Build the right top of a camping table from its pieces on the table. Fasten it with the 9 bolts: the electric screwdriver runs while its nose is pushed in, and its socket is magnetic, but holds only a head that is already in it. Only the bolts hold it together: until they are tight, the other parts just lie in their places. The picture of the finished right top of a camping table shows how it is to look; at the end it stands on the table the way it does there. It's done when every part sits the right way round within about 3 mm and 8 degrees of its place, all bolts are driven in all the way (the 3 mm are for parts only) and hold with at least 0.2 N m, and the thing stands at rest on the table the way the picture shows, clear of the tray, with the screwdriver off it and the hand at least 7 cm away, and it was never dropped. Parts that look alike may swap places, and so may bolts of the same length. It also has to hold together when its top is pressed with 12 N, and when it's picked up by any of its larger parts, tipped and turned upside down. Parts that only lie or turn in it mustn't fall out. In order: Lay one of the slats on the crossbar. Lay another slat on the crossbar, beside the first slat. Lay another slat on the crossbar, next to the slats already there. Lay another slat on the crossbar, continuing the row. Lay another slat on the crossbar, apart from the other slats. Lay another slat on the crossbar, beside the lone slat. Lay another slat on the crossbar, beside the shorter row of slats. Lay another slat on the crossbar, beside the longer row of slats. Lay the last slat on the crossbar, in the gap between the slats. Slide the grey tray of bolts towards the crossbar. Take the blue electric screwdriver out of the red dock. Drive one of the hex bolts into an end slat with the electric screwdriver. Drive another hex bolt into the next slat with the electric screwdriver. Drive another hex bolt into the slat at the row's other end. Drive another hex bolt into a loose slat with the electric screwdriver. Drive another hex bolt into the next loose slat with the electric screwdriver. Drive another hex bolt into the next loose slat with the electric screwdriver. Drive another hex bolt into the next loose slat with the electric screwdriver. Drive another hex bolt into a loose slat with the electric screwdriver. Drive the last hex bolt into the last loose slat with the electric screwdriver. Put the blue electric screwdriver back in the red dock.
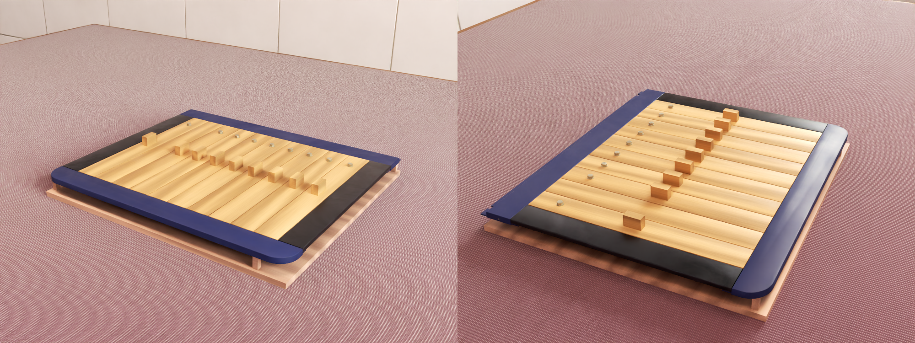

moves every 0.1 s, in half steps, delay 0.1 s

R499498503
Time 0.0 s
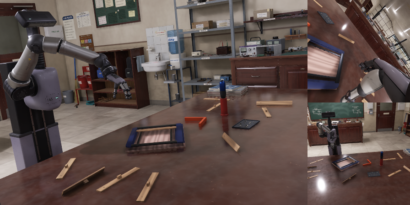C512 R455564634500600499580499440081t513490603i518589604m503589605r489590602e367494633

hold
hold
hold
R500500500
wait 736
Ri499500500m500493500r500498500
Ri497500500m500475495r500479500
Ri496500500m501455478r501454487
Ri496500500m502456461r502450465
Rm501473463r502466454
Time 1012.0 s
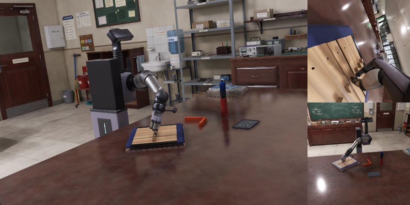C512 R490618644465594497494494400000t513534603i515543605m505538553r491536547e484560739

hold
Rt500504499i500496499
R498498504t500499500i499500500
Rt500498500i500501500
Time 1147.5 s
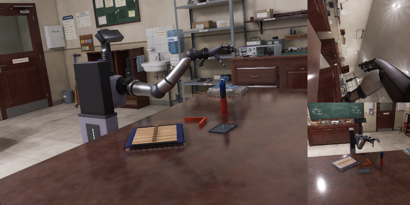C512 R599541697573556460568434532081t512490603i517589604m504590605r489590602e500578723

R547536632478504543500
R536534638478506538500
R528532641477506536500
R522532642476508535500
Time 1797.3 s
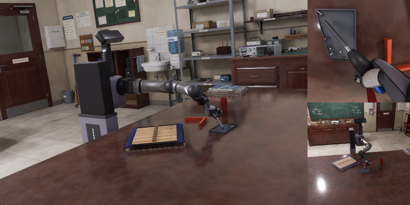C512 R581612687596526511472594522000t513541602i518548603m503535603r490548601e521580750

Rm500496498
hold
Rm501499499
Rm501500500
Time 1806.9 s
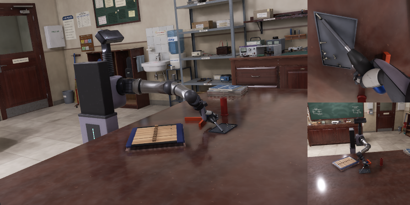C512 R574618685594526524470595512000t513541602i517548603m503536603r490548601e519581747

hold
Rm501499500
Rm500496497
Rm500495497
Rm500497498
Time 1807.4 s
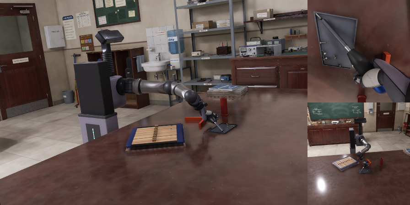C512 R574618685594526524470595512000t513541602i517548603m504536603r490548601e519581747

Rm501500501
Rm500498499
Rm501500500
Rm501498498
Rm501498499
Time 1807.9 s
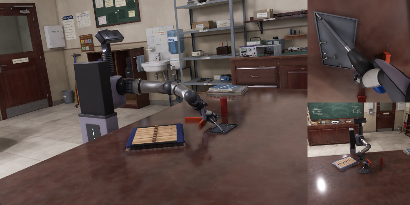C512 R574618685594526524470595512000t513541602i517548603m504536603r490548601e519581747

Rm500496498
Rm500495497
Rm500496498
Rt499509496m501500500
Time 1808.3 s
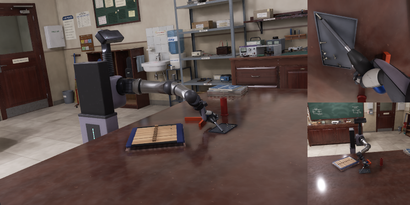C512 R574618685594526524470595512000t513541602i517548603m503535603r490548601e519581747

hold
hold
Rm500496498
Rm500495497
Rm500496498
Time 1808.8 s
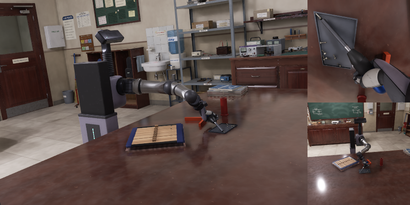C512 R574618685594526524470595513000t513541602i517548603m503536603r490548601e519581747

Rm501499500
hold
hold
Rm500496498
R494496501500498500500m500495497
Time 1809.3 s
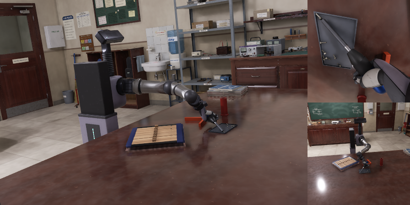C512 R574618685594526524470595512000t513541602i517548603m504536603r490548601e519581747

R490494499503494501500m500496498
R489492497503492501500m501499500
R491492496m500499499
R495494496m501499500
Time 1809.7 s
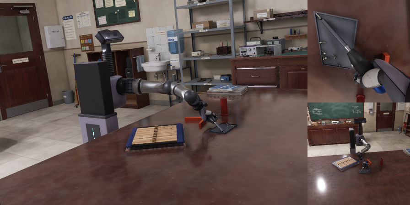C512 R573618685593526526470595513000t513541602i517548603m503536603r490548601e518580746

Rm500497498
R499496498
R498496497
R500496496501500502500m501500501
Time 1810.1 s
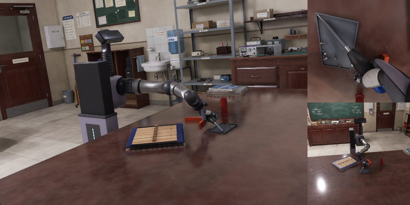C512 R573617684593526528470594513000t513541602i517548603m503536603r490548601e518580744

hold
Rm501499500
Rt499508497m501496497
R499496498m500495497
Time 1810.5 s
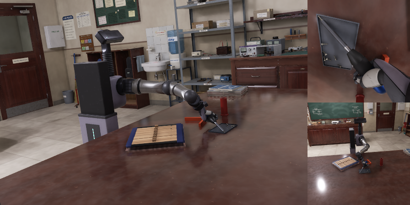C512 R573617684592526528469594513000t513541602i517548603m504537604r490548601e517580743

Rm500494496
R498496497m499492495
R498496497t497510496i500493498
Rm500496498
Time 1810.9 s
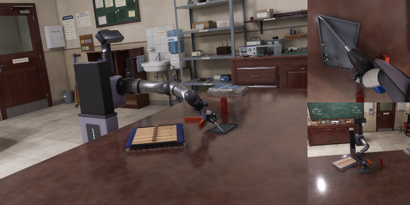C512 R573617683592526528469594513000t514540602i518548603m504535603r490548601e517580742

R501498497m500499499
R499498503m500499500
Rm500499500
hold
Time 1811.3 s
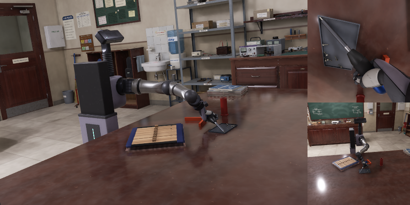C512 R573617683592526528469594514000t513540602i518548603m504535602r490548601e516580741

hold
Rt499509496m500499499
Rm500499500
hold
R498494504i499493497
R497490506m500499500
R497482511
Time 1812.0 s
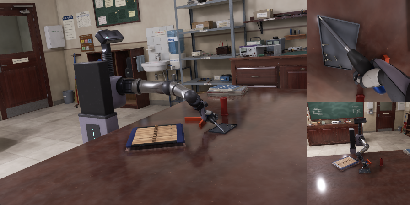C512 R573617683592526527469594513000t513541602i518548603m503535603r490548601e516580742

R496478516
R494476522
R494478522m501500500
R494484517
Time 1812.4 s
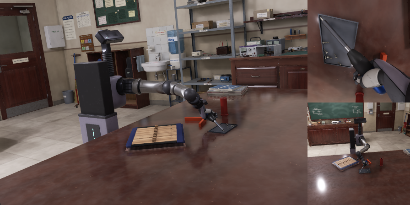C512 R573615685592526528469594514000t513541602i518548603m503536603r490548601e518580744

R497490511m500499499
Rm500496498
hold
Rm500499500
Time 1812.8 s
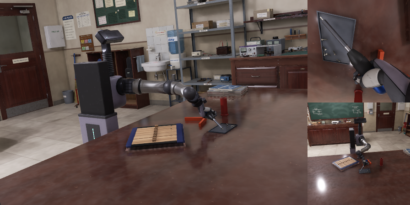C512 R572613687592526528469594514000t513541602i518548603m503536603r490548601e519580746

Rm500501501
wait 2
Rm501499499
Rm501498499
hold
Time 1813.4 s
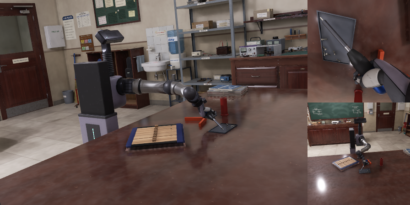C512 R573613687592526528469594514000t513541602i518548603m503536603r490548601e519580747

Rt499508497m500496498
hold
hold
Rm501501501
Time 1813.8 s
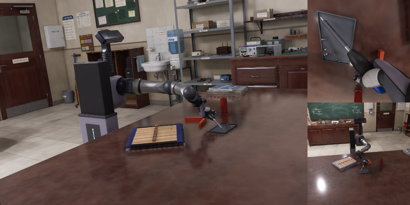C512 R572613687592526528469594514000t513541602i518548603m503535603r490548601e519580746

hold
Rm501500500
Rm500496497
Rm500495497
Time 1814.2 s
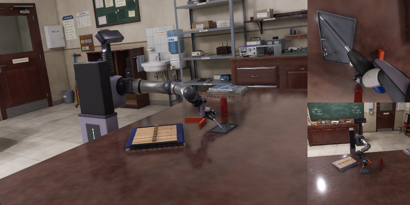C512 R572613687592526528469594514000t513541602i518548603m504537604r490548601e519580746

Rm500496498
Rm501500500
Rm500498499
Rm501500500
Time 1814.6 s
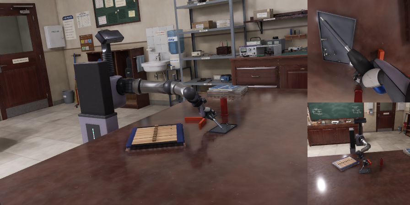C512 R572613687592526528469594514000t513541602i518548603m503535603r490548601e519580746

Rm500497499
Rm500498499
hold
Rm501500500
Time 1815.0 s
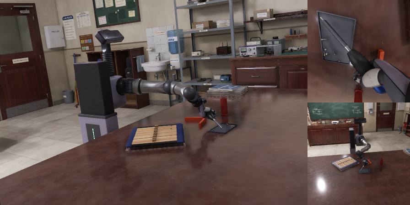C512 R572613687592526528469594514000t513541602i518548603m503536603r490548601e519580746

hold
hold
Rm500496498
hold
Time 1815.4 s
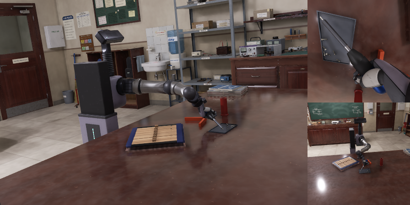C512 R572613687592526528469594514000t513541602i518548603m504537603r490548601e519580746

Rm501497498
Rm501500500
hold
Rm500495497
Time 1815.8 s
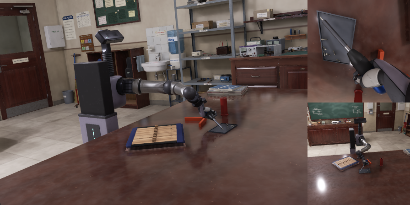C512 R572613687592526528469594514000t514541602i518548603m504536603r490548601e519580746

hold
hold
Rt499509496m500497498
hold
hold
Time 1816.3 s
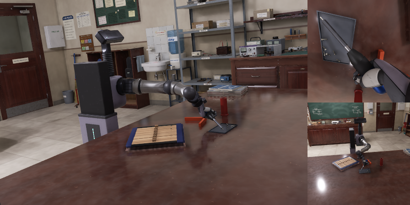C512 R572613687592526528469594514000t513541602i518548603m504535602r490548601e519580746

Rm500499500
hold
hold
hold
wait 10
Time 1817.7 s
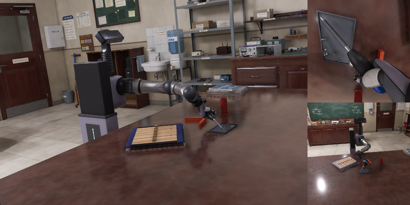C512 R572613687592526528469594514000t513541602i518548603m503536603r490548601e519580746

hold
hold
hold
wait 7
R504490500501502497500t501518491i499487494m501495497r500498500
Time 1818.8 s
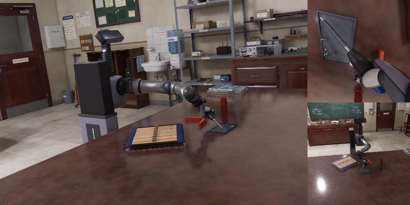C512 R572613687592526528469594514000t513541602i518548603m503536603r490548601e519580746

R517482497503506494500t502525485i499483492m501493496r500497499
R533464490509512488500m501492495
R552446482515518482500t503524485i499483491m501492494r500497499
R557434471523524480500i502481490
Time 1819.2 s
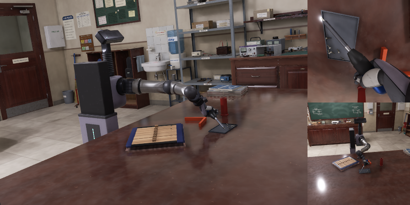C512 R576610685594521525474595518000t513542602i515549603m504535602r490545600e518580745

R549432465528530481500m501494496
R528432456532534484500t503522487i498483492
R505436449535536489500i499482491m501496498
R486436441534538492500m500496499r500499500
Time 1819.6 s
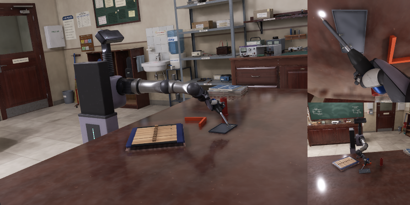C512 R584600679599509512487593535000t512544601i518547602m504533601r490543600e514577738

R474436434534540494500i498484492
R463430429531542494500
R451424427530542492500m501494496
R440420424529540490500i500481490r500499500
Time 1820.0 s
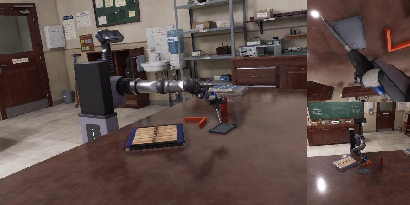C512 R580590667599506491500584554000t513543601i517548603m504533601r490543600e507575730

R432418422530540487500
R423420420529540486500m500497499
R414422420528540484500i500481490m500498500
R408430421529538483500t504522487r500499500
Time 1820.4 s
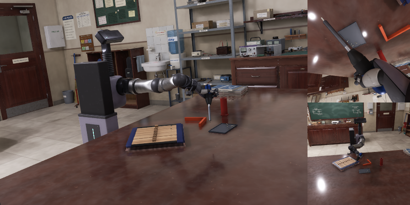C512 R569578654595503469519574565000t512544601i517548603m504533601r490542600e500571723

R403438424531538482500m500496498
R398452427530536480500i499482491r501498500
R395464431532536479500
R393476435532534479500r501498499
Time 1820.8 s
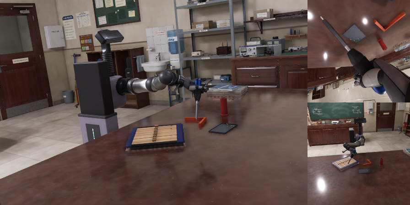C512 R553569641587500450540559570000t513543601i517548603m504533601r490541600e493568718

R392486438534534478500i500481490r500498499
R389496440534532478500
R387508441534532478500i500480489
R385518444535532480500t504521487m500497499
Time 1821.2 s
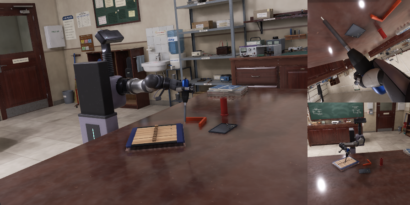C512 R535567630576501435559540570000t512543601i517548603m504533601r490539599e487568715

R382526448535532480500
R390532453535530480500i499482490r500499499
R403536459530526480500
R429540469522518487500t504521488
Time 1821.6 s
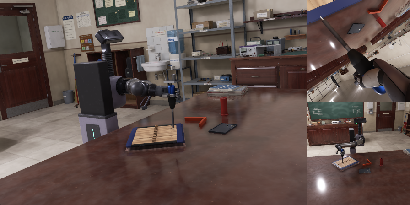C512 R517572621564506424575519564000t513543601i518547602m504533601r490539599e480570712

R459544482514510492500m500498499
R485536490
R496522498
Rm500498500r500499500
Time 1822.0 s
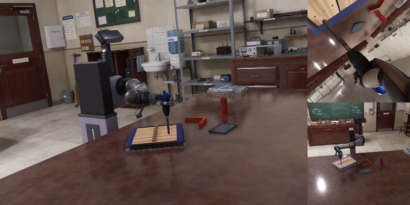C512 R510579617560509420579510561000t513543601i518547602m504533601r490539598e475572710

hold
R499496505
Rm500499500r501498499
hold
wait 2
